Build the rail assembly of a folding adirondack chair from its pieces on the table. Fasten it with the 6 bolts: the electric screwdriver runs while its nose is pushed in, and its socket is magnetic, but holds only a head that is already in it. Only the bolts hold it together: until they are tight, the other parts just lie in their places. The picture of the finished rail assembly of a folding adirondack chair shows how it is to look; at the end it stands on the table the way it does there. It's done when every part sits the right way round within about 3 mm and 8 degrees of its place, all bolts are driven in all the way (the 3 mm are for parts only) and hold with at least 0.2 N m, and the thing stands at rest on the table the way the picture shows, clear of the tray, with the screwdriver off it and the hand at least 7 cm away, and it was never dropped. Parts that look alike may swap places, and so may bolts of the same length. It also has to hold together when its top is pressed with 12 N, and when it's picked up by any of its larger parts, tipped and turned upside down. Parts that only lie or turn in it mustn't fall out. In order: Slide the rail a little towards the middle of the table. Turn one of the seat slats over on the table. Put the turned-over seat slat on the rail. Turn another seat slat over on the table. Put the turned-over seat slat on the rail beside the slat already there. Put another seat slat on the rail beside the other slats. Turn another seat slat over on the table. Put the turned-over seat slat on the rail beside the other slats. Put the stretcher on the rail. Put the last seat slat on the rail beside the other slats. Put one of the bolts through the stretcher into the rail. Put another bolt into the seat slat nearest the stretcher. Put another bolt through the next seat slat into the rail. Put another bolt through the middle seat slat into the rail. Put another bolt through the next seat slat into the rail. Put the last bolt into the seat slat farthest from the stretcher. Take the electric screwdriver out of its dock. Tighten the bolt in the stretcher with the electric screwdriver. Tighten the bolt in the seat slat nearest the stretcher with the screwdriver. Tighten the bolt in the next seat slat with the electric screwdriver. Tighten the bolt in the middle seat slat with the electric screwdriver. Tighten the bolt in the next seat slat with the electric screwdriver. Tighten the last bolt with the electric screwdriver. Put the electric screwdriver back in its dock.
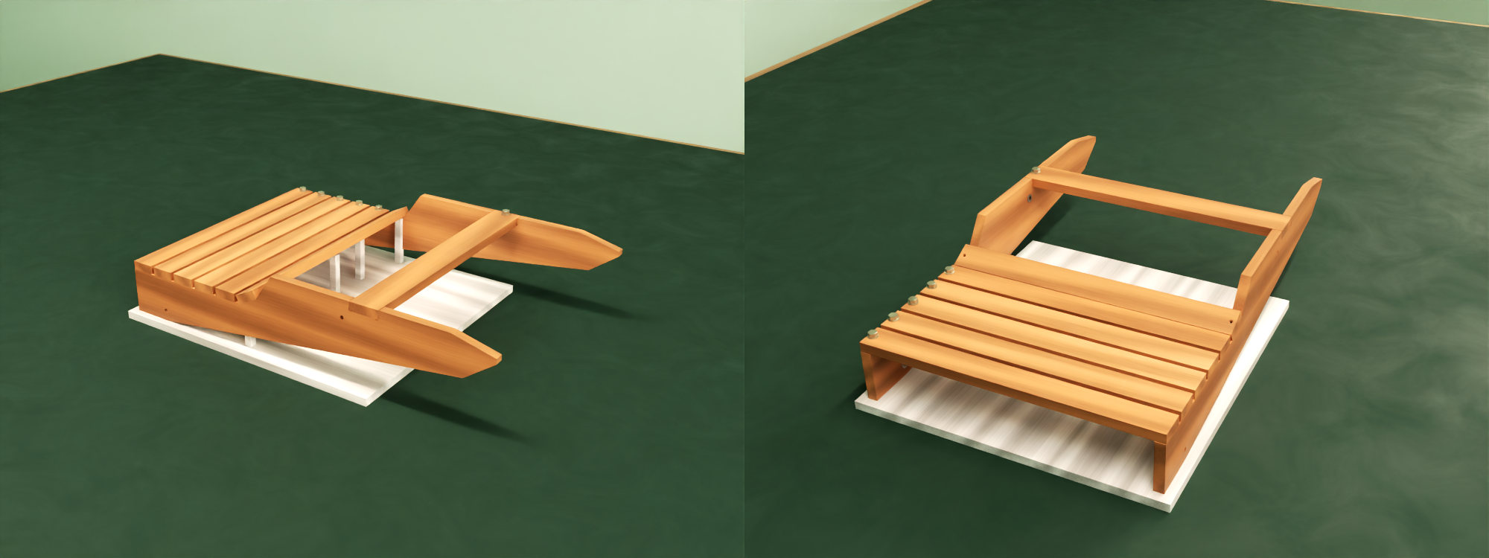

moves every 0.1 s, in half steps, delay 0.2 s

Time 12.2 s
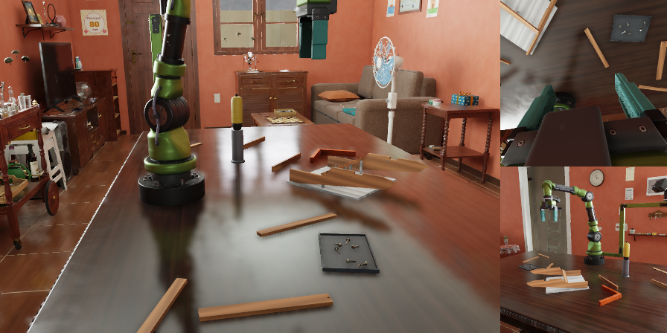C515 R534505497500600499512500401094e464462528

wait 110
R500500500500500500460
R503504503500502500460
R510512507500508500460
R518526516500514500500
R525538524500520500460
R531550531500528500461
R535562533500532500500
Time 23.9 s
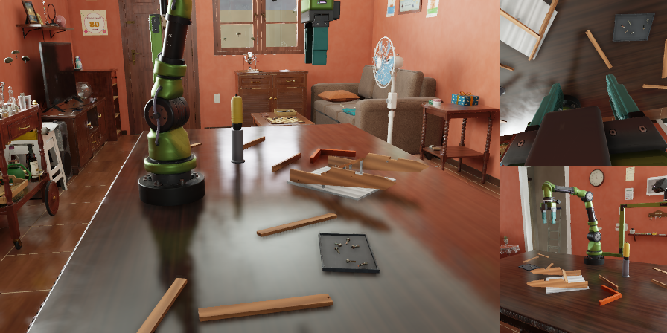C515 R537510500499600499503499400054e465462528

R538570538500532500500
R538572541500534500500
R536576543500534500500
R535578541500534497500
R532582544500534497500
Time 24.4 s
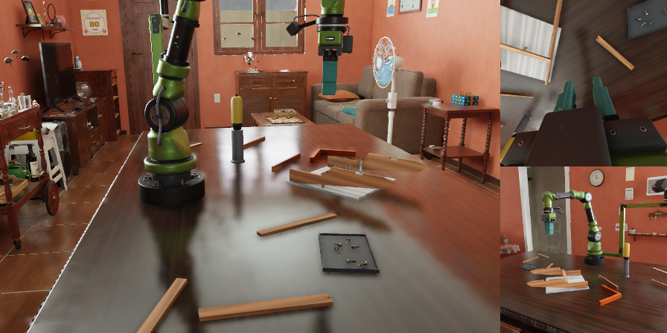C515 R547529511499600499472499404030e472464528

R531588545500534500500
R531588545500532500500
R529586544501532499500
R527578541501528499500
R521568535500524500500
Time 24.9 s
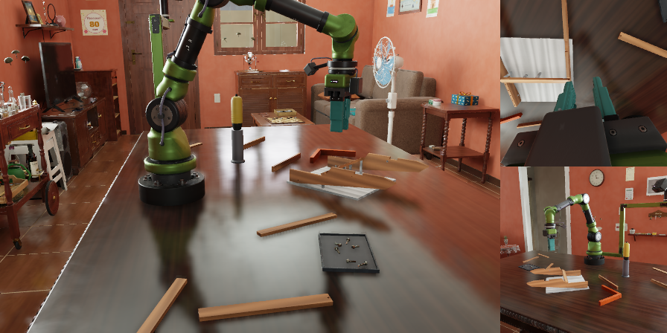C515 R556552523499600500444499417030e483468530

R516552526499518499500
R509536516499512499500
R505518509
hold
hold
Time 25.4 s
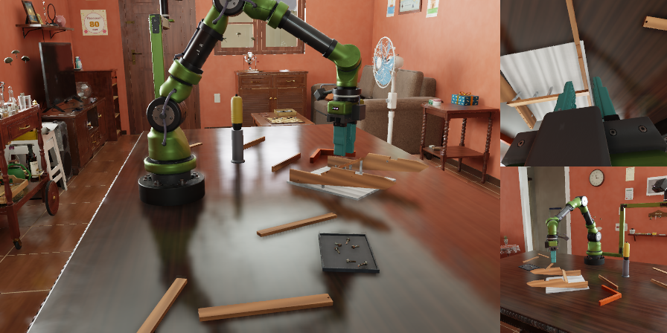C515 R560565529499600499433499426030e491472532

hold
R500500500
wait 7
R500506500
R499516499
R496526498503502500500
R496532498
R499536499
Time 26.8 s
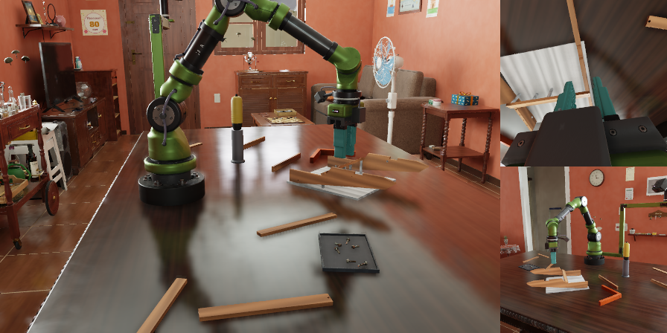C515 R560567529500600499433499426030e492473532

R500534500
R500528500
R500522500
R501516499
R501510499
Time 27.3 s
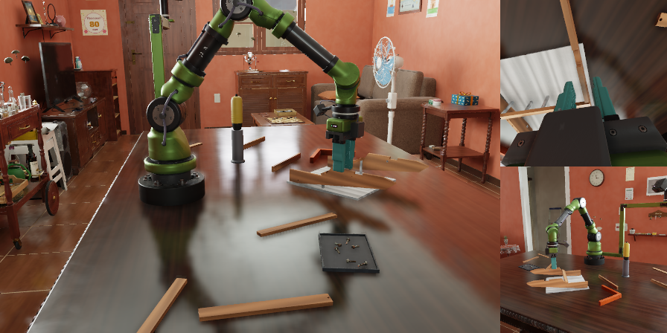C515 R559576529499600500432500427030e495475532

R501504499
hold
R500500500500500500493
hold
hold
hold
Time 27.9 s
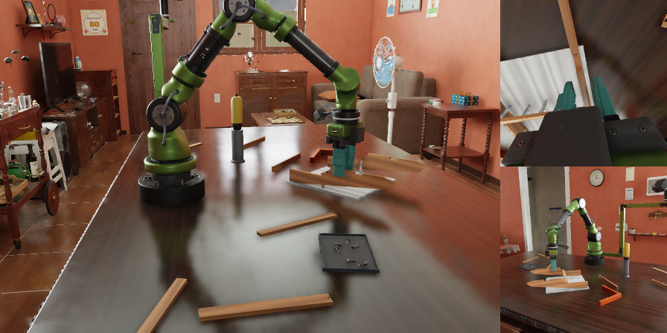C515 R559578529500600500432500427030e496476531

R500500500500500500493
hold
R500500500500500500494
hold
R500500500500500500497
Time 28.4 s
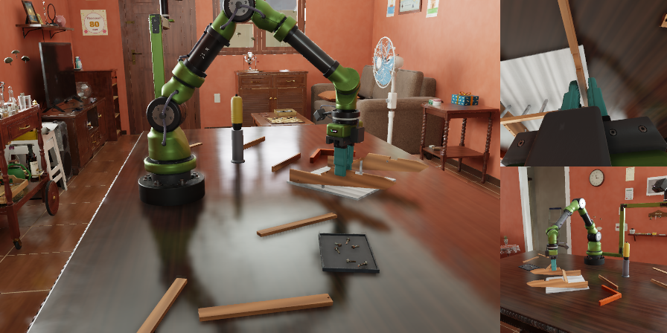C515 R559578529500600500432500427010e496476531

hold
R500500500500500500497
hold
hold
hold
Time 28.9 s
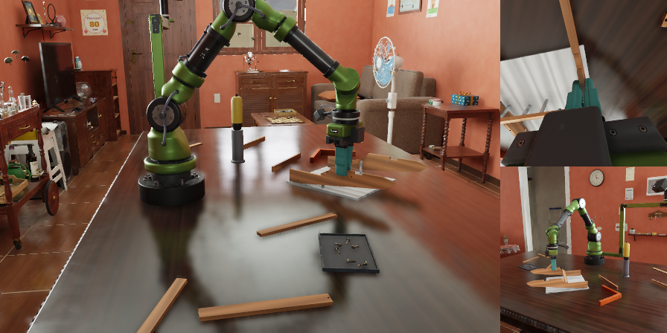C515 R559578529500600500432500427007e496476531

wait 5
R499500499
R496500498
R489500500
R482500498
R476500498500498500500
R470498497
R472498499
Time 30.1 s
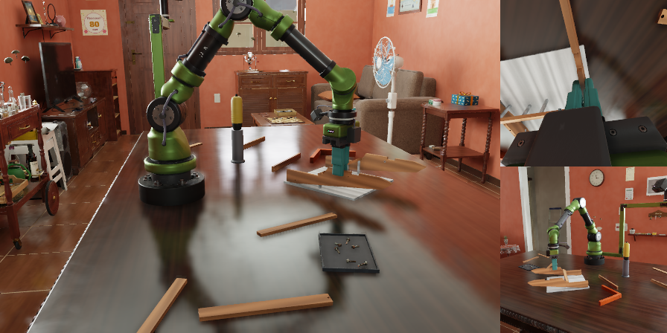C515 R556578528500600500432500427007e493474531

R475498499
R480500499
R487500498500498500516
hold
hold
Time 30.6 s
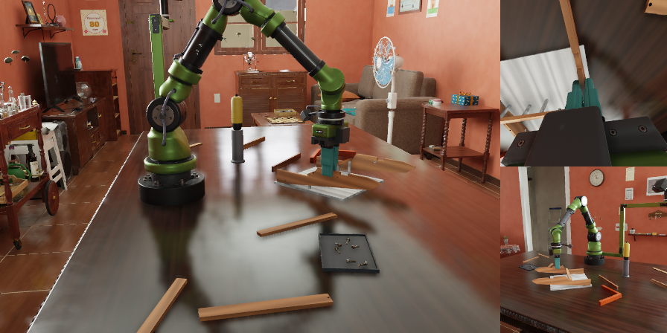C515 R550578528500600500432500427007e489471531

R499498499
R499500499500500500500
R500496500
R500490500
R499476499
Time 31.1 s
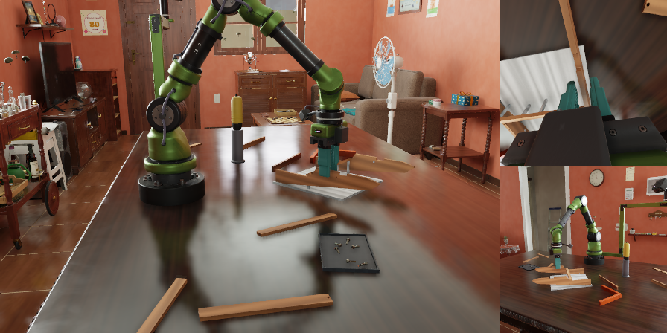C515 R550577528500600500432500426023e489471531

R499464499
R500456500
R500454500
R500460500
R500474500
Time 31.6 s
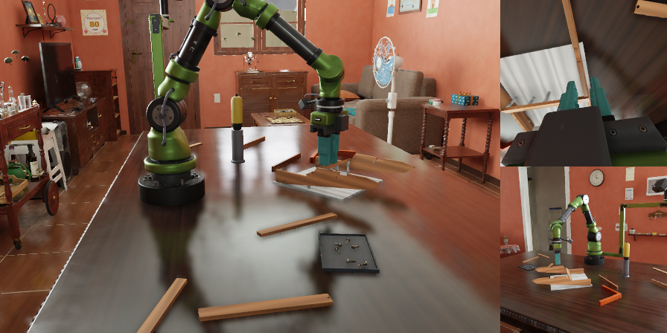C515 R549568528500600500432500426023e484468532

R501486501
hold
hold
hold
hold
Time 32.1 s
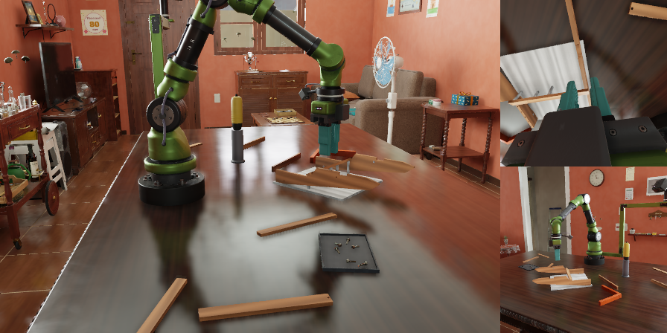C515 R550564528500600500432500426023e482467532

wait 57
R499500499
R496500493500496500500
R492498486500490500514
R485498475500484500500
R480498467500478500500
R473500459500472500500
R471502454500468500500
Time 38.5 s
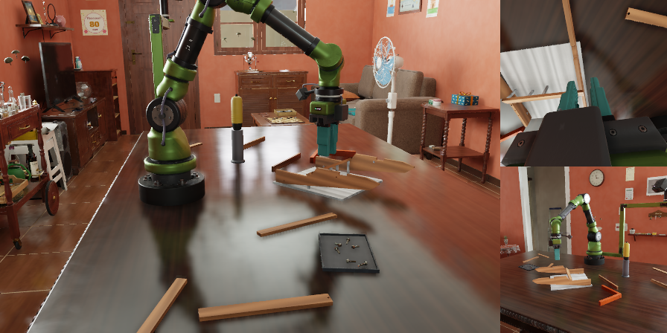C515 R547563524500600500439500421023e480466530

R469502452499466501500
R469504452499466501500
R471506451500466500500
R471510451499466499500
R469512452500468500500
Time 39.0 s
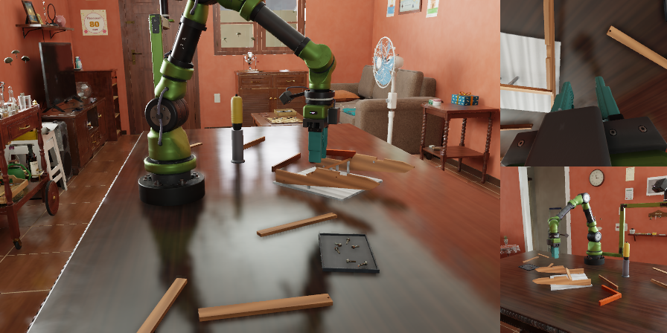C515 R539564511500600500466500406037e475465527

R469512452499468501500
R469514452499466501500
R471516451500466500500
R471518451500466500500
R471518451500466500500
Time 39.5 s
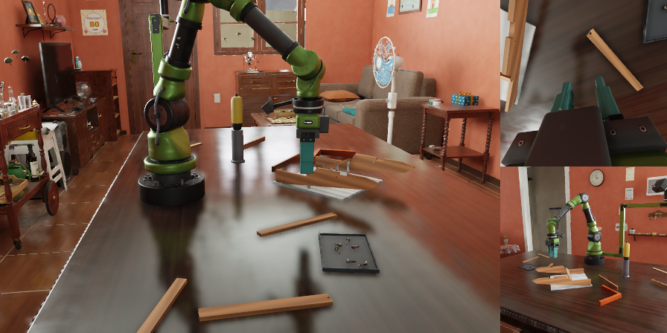C515 R531568498500600500497500400037e473465523

R471522451500466500500
R469524452499466501500
R471526454497466500500
R472526455499468499500
R475524461500472500500
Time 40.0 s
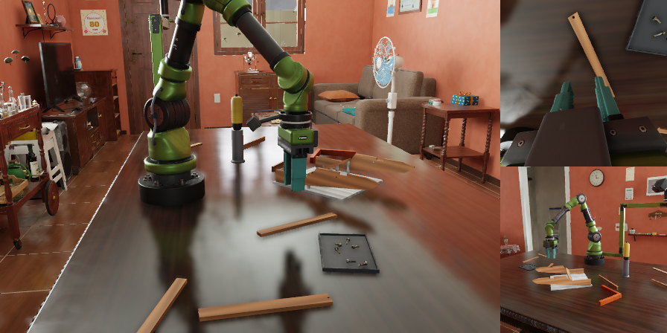C515 R523573485499600500529500404037e474466517

R480520467500478500500
R487516477500484500500
R492510488499490501500
R496504496
hold
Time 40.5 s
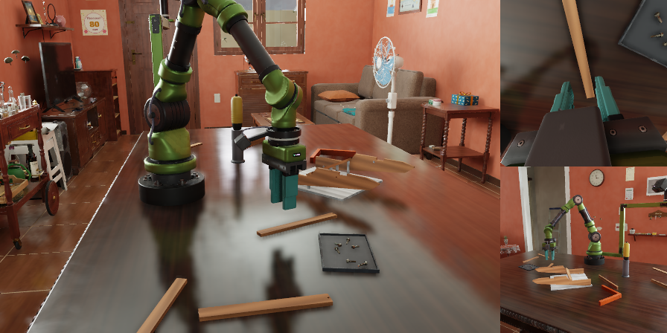C515 R517579476500600500549500413037e475468512

hold
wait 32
R506502503
R515504508
R533510518
R553514530
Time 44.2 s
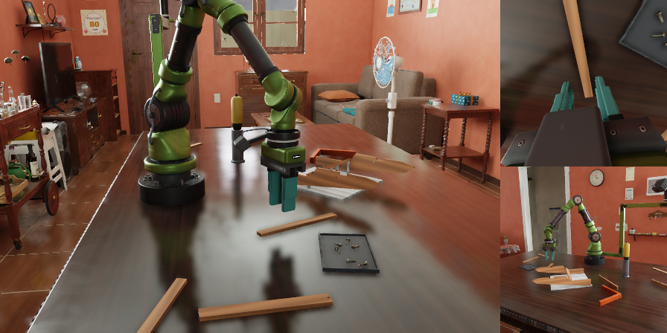C515 R518580476499600499550500413037e476468512

R568518538501500499500
R573520541
R573520541
R570520541
R561518534
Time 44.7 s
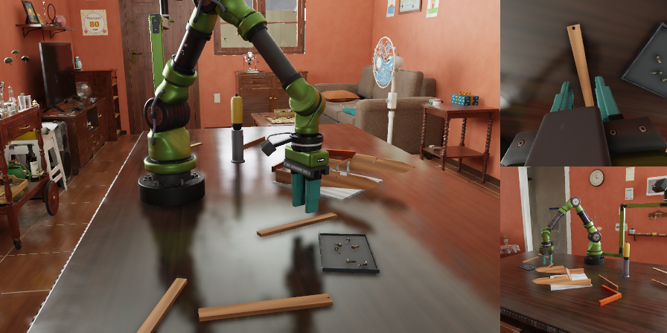C515 R534584485500600500550500413037e487473512

R543512523
R525506512
R511502506
hold
hold
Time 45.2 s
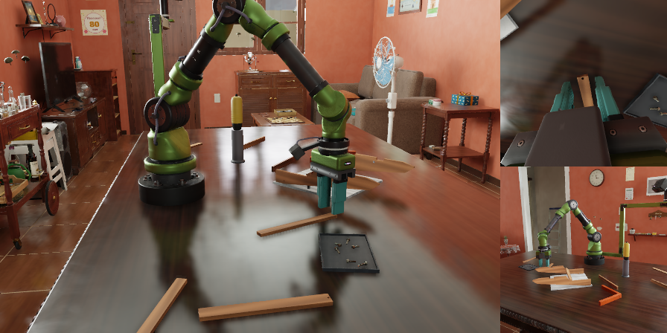C515 R546588492500600500550500413037e493477513

hold
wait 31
R490500495
R478500488
R457500477
R439498466
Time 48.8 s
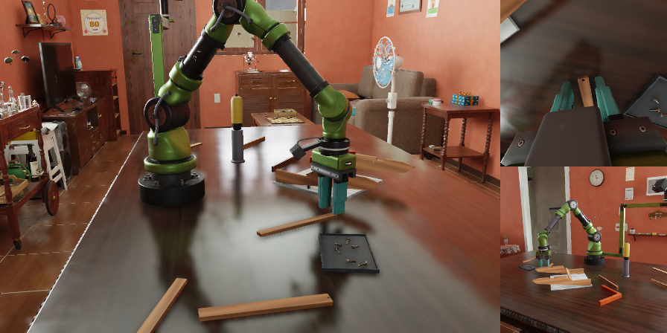C515 R545587491500600500550500413037e492477513

R428498460
R422498457
R421498456
R423500454
R424500453
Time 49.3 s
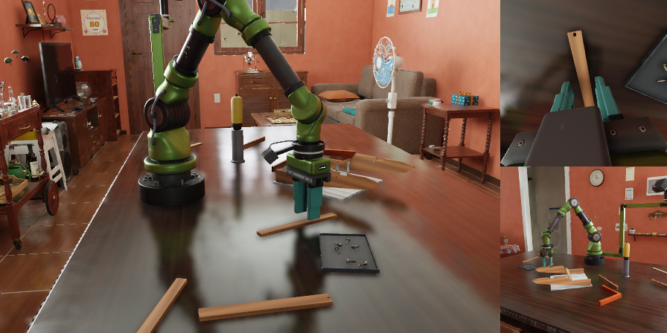C515 R527587481500600500550500413037e482472509

R424498453
R435504465e482494495
R451512477
R471518486
R488522492
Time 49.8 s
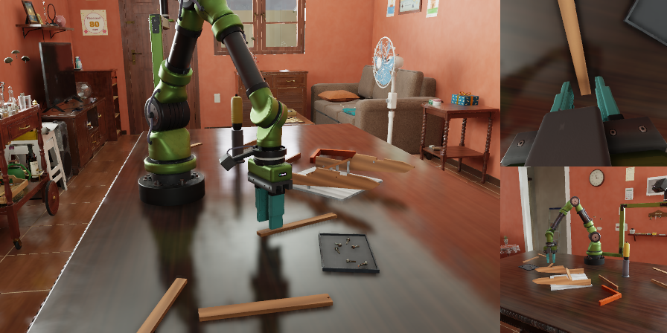C515 R508588470500600500550500413037e475470506

R499520499e516508496
R500512500
hold
hold
hold
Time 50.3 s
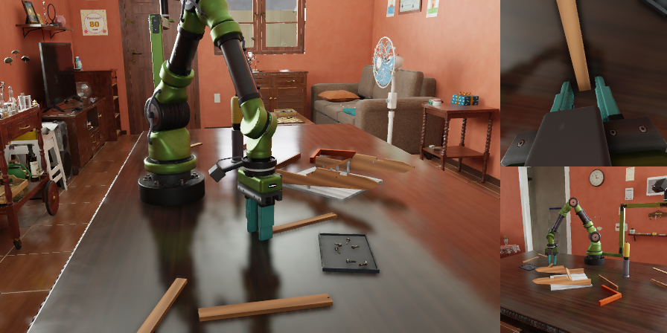C515 R505592469500600500550500413036e477471505

R500502500500500500464
hold
hold
hold
hold
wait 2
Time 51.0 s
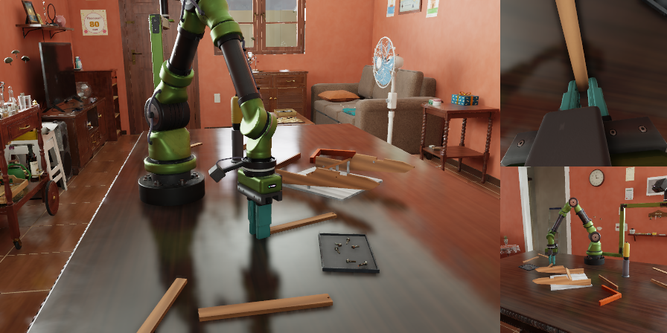C515 R505592469500600500550500413017e477471505

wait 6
R499492501499500501500
R499480501497500506500
R500462500492500512500
R501446499488500522500
R500438497483500529500
R497436494482500530500
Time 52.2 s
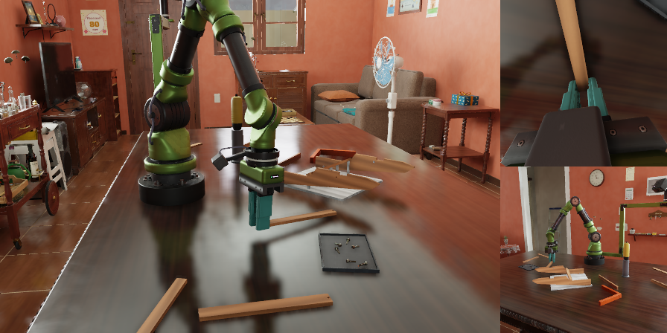C515 R505584469491599494550500413017e477469511

R495438494482500533500
R493442495482502533500
R494442497482500533500
R494442497482500533500
R493444498482500533500
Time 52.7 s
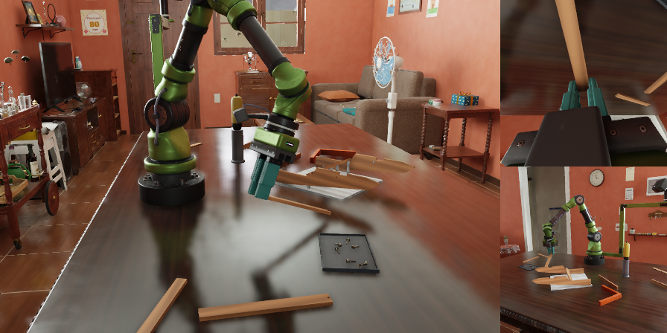C515 R504567467462590477550499413017e479467520

R493448498482500533500
R493452498482500533500
R493456498483500535500
R493458495483500535500
R495460494482500533500
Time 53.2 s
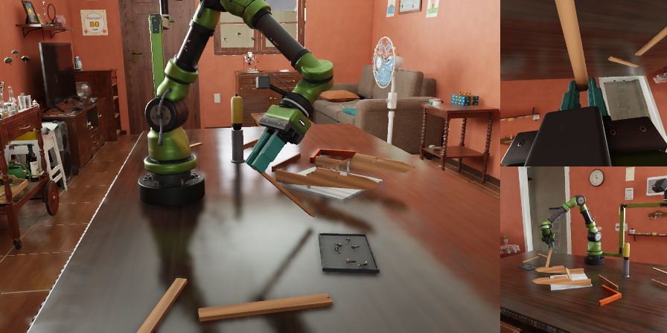C515 R502553467437569463550500413017e485470524

R494466497482500533500
R496470498482500533500
R497472497482500533500
R497474497482500533500
R496480498482500533500
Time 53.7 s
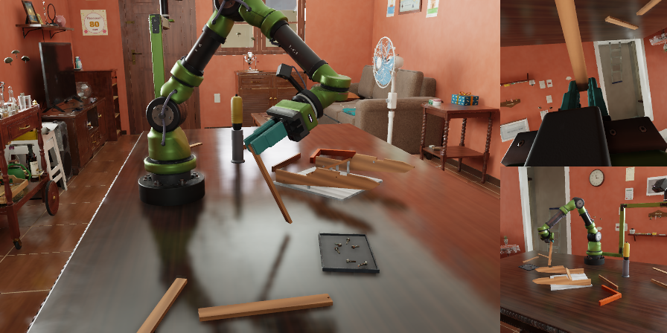C515 R501543466420539454550500413017e495475528

R497484500480500532500
R500492500485500525500
R500502500491500519500
R501510501494500511500
R507516505
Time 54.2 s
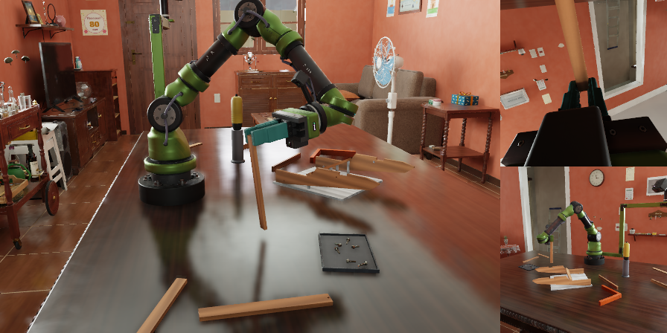C515 R501540466414510450550500413017e505483532

R519516509502500496500
R531512515505500493500
R540508523506500492500
R546510529506500489500
R548516529509500486500
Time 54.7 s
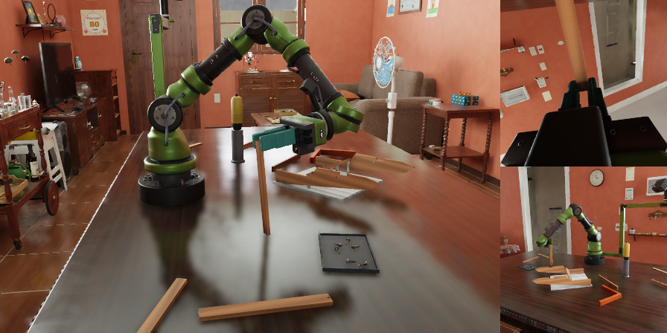C515 R507543469414512450550500413017e508487533

R548522529511500485500
R547526527512500481500
R546528526514500477500
R540530523517500471500e491488481
R536532521518500467500
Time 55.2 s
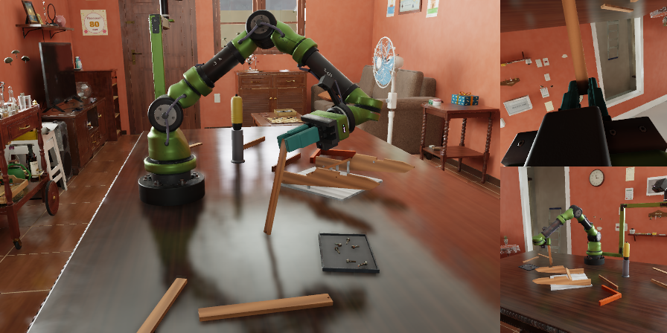C515 R520547476417528452550500413018e510489535

R535534520520500465500
R535536520520500465500
R532538520518500467500
R530540518518500467500
R528542515520500465500
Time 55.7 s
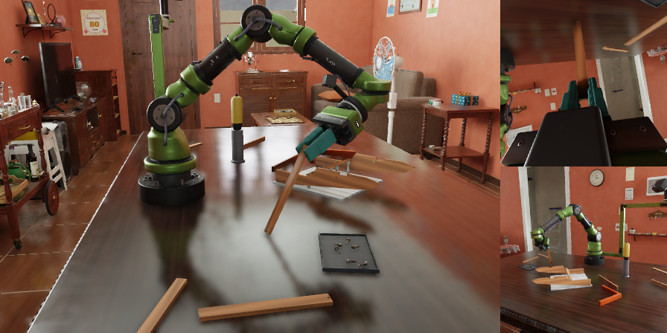C515 R530554482429558459550500413017e506485530

R526544514520500465500
R523548514518500467500
R521550511518502467500
R519550509520502465500
R518548511520500465500
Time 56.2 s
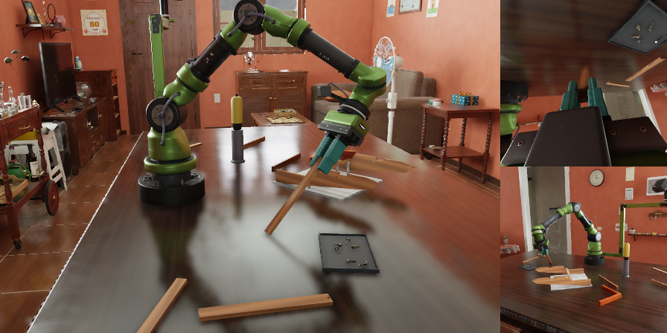C515 R538565487450582471550499413017e502481525

R518548511520500465500
R518550508518500467500
R515550508518500467500
R512552508521502467500
R511552506520502468500
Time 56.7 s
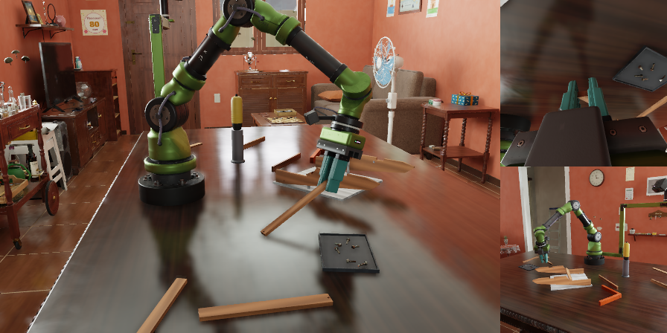C515 R543578490477596486550499414017e497478520

R508550506517500471500
R505542506512500478500
R503532503508500485500
R501522501
R501516501502500496514
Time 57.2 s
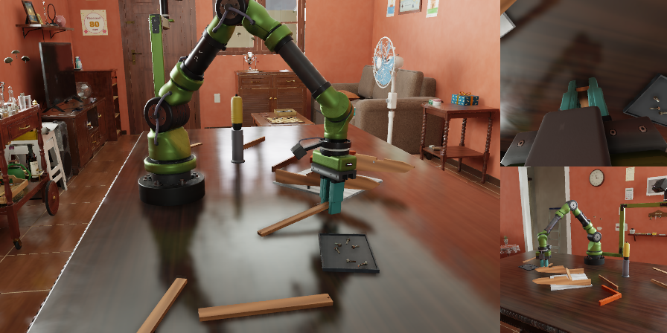C515 R545590492499600499550500413017e494478513

R500510500501500499509
hold
hold
hold
hold
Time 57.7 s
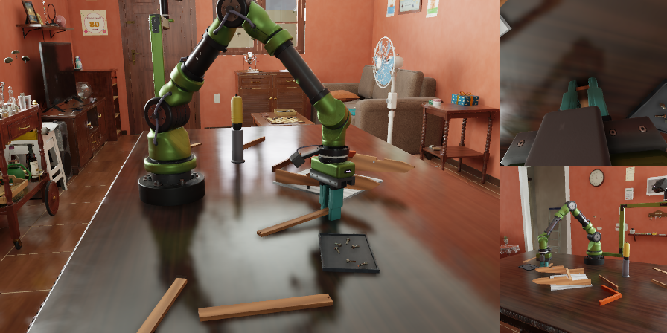C515 R545592492500600500550500413026e495479512

hold
R499496499
R496492496500500500510
R478488488
R457486477
R438484465
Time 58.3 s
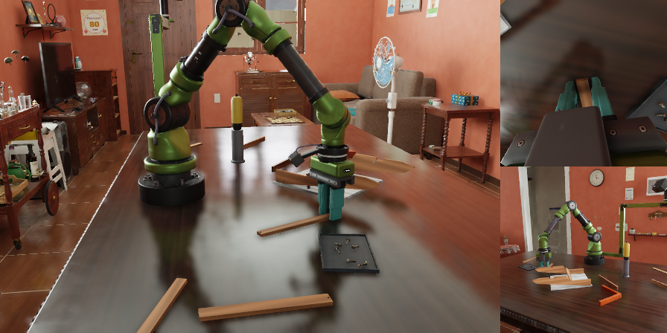C515 R545591491500600500550500413026e493478512

R423486454
R416490453
R418494456
R435496465
R456496476
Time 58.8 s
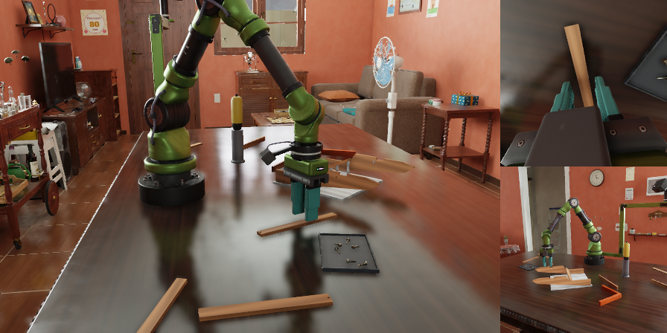C515 R525587480500600500550500413036e481471509

R477498486
hold
hold
hold
hold
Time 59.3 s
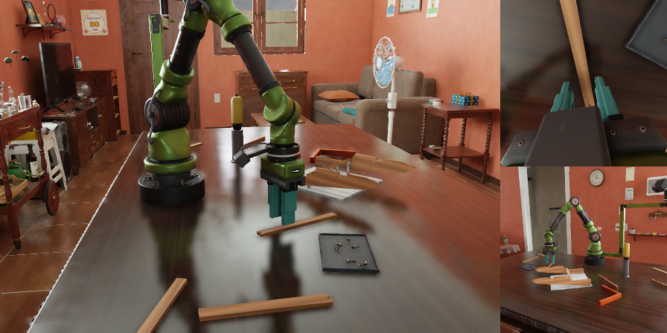C515 R517587476500600500550500413036e478470508

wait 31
R504502502
R508506500
R510514502
R508520503
R506520503500502500500
